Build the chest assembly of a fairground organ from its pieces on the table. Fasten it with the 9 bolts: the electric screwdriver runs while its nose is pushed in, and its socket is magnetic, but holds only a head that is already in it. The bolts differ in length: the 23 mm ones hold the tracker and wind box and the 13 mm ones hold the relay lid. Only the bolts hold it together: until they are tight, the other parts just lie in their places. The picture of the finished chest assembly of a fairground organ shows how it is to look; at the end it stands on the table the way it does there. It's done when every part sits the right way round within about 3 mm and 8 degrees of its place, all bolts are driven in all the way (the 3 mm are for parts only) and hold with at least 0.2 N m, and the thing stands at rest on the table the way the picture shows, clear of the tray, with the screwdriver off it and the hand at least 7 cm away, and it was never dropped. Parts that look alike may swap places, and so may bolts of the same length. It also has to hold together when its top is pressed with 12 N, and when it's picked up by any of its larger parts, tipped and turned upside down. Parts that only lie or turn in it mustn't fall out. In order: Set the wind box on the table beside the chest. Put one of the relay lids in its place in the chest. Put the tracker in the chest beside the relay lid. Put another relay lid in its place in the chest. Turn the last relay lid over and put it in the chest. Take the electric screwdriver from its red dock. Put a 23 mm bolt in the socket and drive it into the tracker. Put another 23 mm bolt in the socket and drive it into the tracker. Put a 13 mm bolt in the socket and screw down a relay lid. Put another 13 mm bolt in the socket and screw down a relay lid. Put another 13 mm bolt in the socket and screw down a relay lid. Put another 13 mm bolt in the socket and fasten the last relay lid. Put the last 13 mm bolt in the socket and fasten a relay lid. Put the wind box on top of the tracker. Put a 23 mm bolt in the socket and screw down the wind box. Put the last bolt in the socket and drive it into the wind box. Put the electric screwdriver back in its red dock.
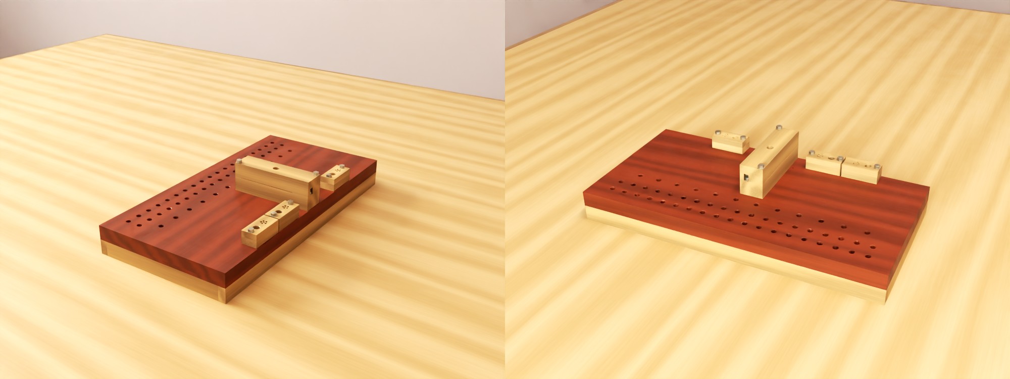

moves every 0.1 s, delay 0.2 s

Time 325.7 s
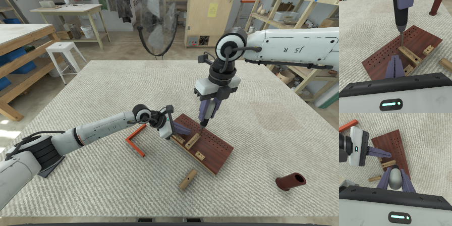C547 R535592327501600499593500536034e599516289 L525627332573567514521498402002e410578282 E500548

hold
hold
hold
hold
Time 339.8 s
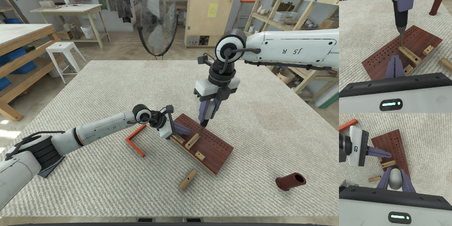C547 R535593328501600498593500536034e599516289 L525627332573567515521498402002e410578282 E500548

R501493499500498500500 L501489500
R500487499 L499485499
R499482499 L494484497
R498482499500500501500e500490497 L488486495500501500500
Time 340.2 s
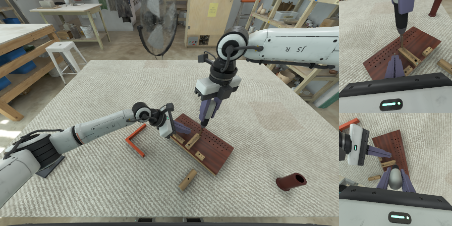C548 R535591327500600498592500539034e599516288 L525624331573567514521497402002e410577282 E500548

R494482497500500505500 L479489491500502500500
R488483492499501509500 L472490485500503501500
R480486486499501515500 L467492481
R472487482498501521500 L463493479499503501500e466487482
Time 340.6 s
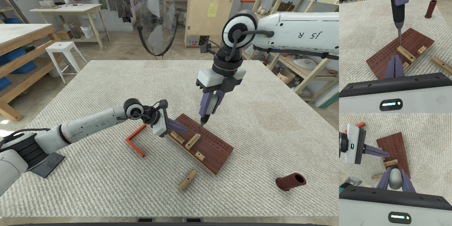C548 R533584326495600498592505539034e600513287 L518618328573567513520498402002e404574281 E500548

R466488479497501526500 L461493479499504501500
R463488477497501527500 L460492480499503501500
R465491478498501525500 L460493479499503501500
R468494481498501521500 L462492479500503501500
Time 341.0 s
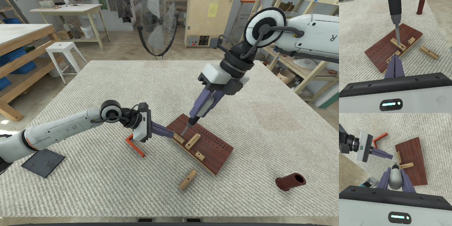C548 R520578318463593495586536536034e609518282 L502615319572569510516498401002e389569273 E500548

R474499486498501516500 L467493482500503501500
R480503491498501510500 L472495485499503501500
R488505496499500505500 L480497490
R494505499 L488498494
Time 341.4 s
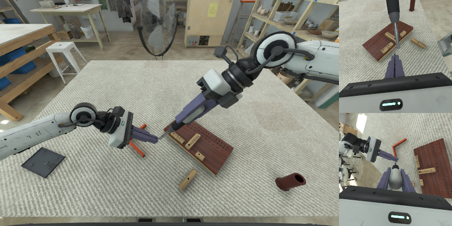C547 R508577310439579494573559533034e616526278 L486612310571570508512498401002e377563261 E500548

R498503500 L494499497
hold
hold
hold
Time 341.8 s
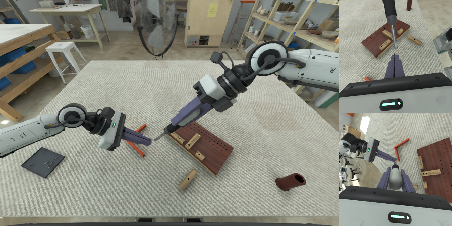C548 R505579310437577493572561533034e615528278 L481611308571570507511498401002e373560256 E500548

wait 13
R499500500
R498500501e499497501
R496501502
R495502503
R494503503
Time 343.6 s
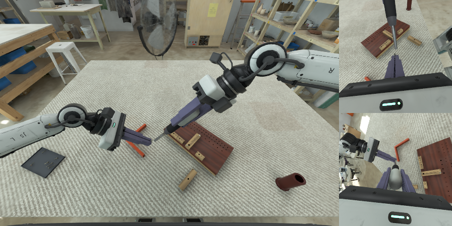C548 R505579310437577493572561533034e615528279 L481611308571570506511498401002e373560256 E500548

R495502502501500501500
R496502501 L500499500
R498502500
R498502500
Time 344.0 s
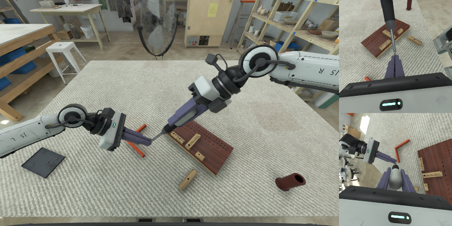C548 R503581311437577493571561534034e613528280 L481611308571570506511498401002e373560256 E500548

hold
hold
hold
hold
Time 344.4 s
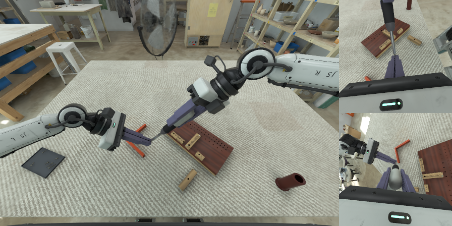C548 R502582311436577494571562534034e612528281 L481611308571570506511498401002e373560256 E500548

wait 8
R498502500
R496503500
R494505500
R494506500
R494506499
R495505499
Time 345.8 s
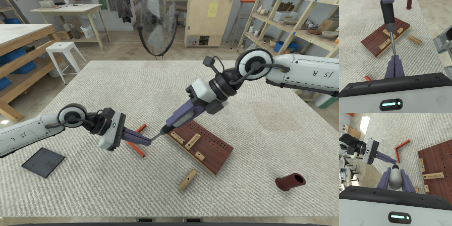C548 R501582311437577494571561534034e612529282 L480612308570571506511498401002e373560256 E500548

hold
R497502498
R499500500 L504496499
R501499500
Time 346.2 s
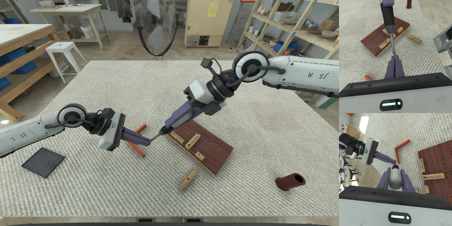C548 R500584311437577494572561534034e611529282 L480612308570571506512498401002e373560256 E500548

R502498500
hold
hold
hold
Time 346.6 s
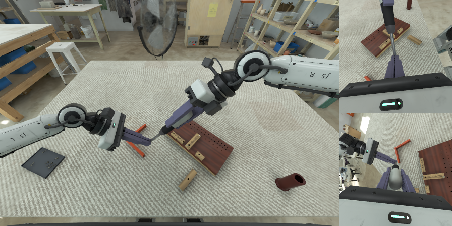C548 R501583311436577493571562534034e612529282 L481612308570571506511498401002e373560256 E500548

hold
hold
R499500500
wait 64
L502500500500500500514
hold
L501499500
hold
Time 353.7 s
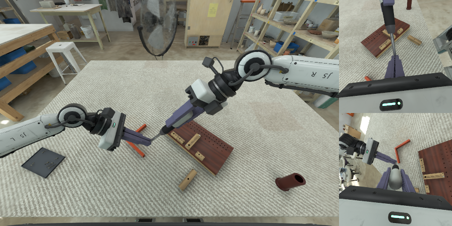C548 R501583311437577494571561534034e612529282 L481611308570571506511498401002e373560257 E500548

hold
R501498500 L499500499
R502497500 L498499499
R503496500 L496497499
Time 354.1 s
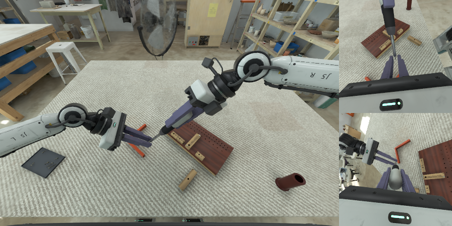C548 R500583311436577494571562534034e612529282 L481611308571571506511498401016e373560257 E500548

R503495500 L494495500
R504494502500500498500 L490494500499499500500
R504495505500500495500 L487494499496496501500
R502498511500500489500 L481496498491490502500
